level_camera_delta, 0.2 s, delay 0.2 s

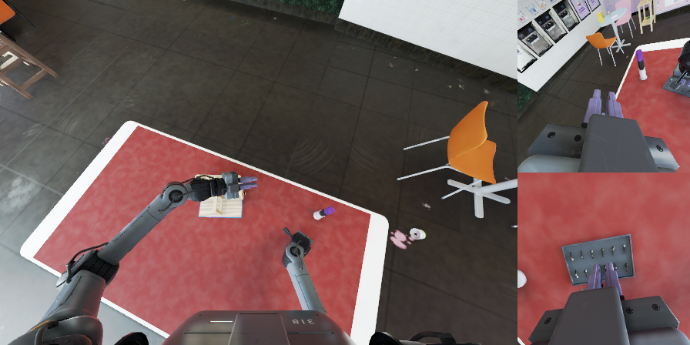R 211 996 -40, 17 98 -13, -62 0 -79, 11. L -22 663 218, 89 37 26, 0 57 -82, 14. Base. Head 0 69. Camera 1049, 0 93 36, 100 0 0

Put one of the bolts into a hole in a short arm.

R500505499499501500499 L502501500500500500510 B500500500 E501500
